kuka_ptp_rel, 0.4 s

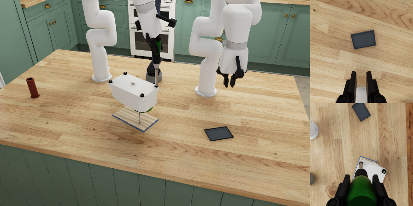R joints 12 6 41 89 5 73 -34, 390 117 393, 3 28 -96, 100 -8 0, 36. L joints 7 -26 -19 132 -9 73 8, 400 430 280, 0 1 -100, 27 -96 -1, 16. Camera 1362 370 815, -79 -21 -58, -26 97 0

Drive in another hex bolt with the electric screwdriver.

R: GRIP(0.3)
